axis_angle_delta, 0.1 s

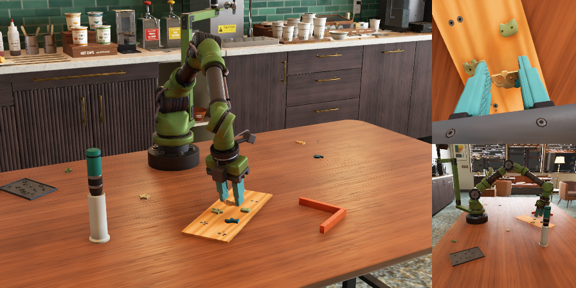R 305 -364 61, 4 28 -96, 96 -28 -4, 35. Camera 664 -1599 605, -29 91 -30, 95 31 0

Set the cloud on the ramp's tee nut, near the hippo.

position: -3.1 -2.9 -0.6; rotation: 0.36 -0.27 0.89 6.3; gripper: 3.1
